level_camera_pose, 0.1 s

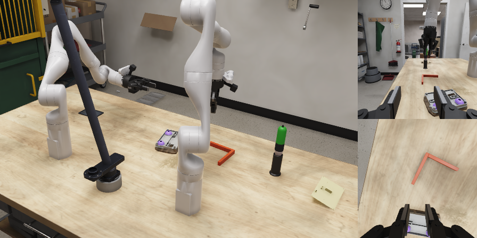R 171 696 1521, 2 100 8, -19 8 -98, 25. L -136 717 1787, 85 0 -53, -53 0 -85, 52. Camera 917, 1 45 89, 100 -2 0
R543674630502600508481508402025 L466679697585500447447500415052

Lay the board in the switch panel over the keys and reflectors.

R554668626502600506485506401025
